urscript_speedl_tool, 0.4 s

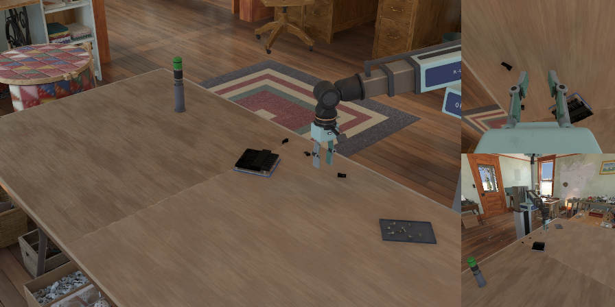R 287 954 1584, 2 100 -5, -89 -1 -46, 37. Base. Camera 1040, 0 50 86, 100 1 0

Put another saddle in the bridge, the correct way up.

speedl(in_tool([-0.046, -0.154, 0.069, -0.18, 0.35, 1.05]), a=5)
rq_move(156)
set_base([0.000, 0.000, 0.000])
